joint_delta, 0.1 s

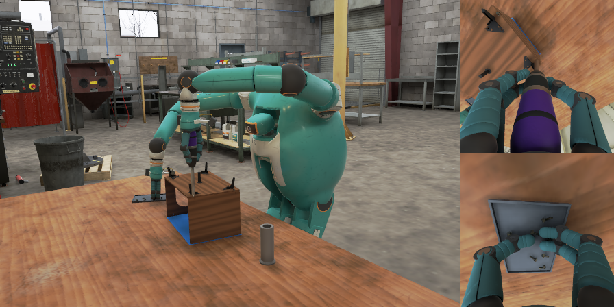R joints 69 68 -89 91 -99 52 151, 475 -346 763, 12 2 -99, 33 94 6, 6, tips 0 -12 129, 12 11 130, -12 11 130. L joints 103 54 -84 77 -75 87 85, 543 183 1047, 2 -2 -100, 77 64 0, 21, tips 0 19 144, 12 -19 146, -12 -18 145. Torso joints 485. Base. Camera 1099 1338 1319, -51 -84 -20, -85 52 -3

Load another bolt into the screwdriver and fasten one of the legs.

R500500499500497499502494t500505497i500496498m500497499 L498500499502497496501485t500471486i500526489m500522491 B500500500
